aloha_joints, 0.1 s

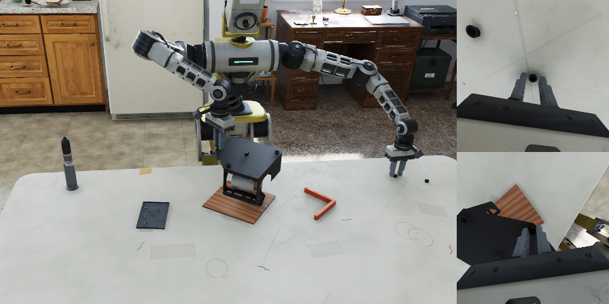R joints 121 32 -128 113 -71 63 -51, 394 -134 206, 0 0 -100, -88 -48 0, 15. L joints 55 74 -82 60 -84 63 -13, 374 594 19, 0 0 -100, 6 -100 0, 26. Torso joints 420. Base. Camera 1886 -377 1037, -85 16 -49, 17 99 3
[0.956, 1.295, -1.437, 1.043, -1.472, 1.097, -0.225, 0.24, 2.119, 0.566, -2.227, 1.978, -1.242, 1.101, -0.896, 0.14, 0.420, 0.000, 0.000, 0.000]

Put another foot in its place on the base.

[0.953, 1.290, -1.437, 1.038, -1.472, 1.092, -0.225, 0.24, 2.117, 0.566, -2.228, 1.980, -1.245, 1.098, -0.893, 0.00, 0.420, 0.000, 0.000, 0.000]
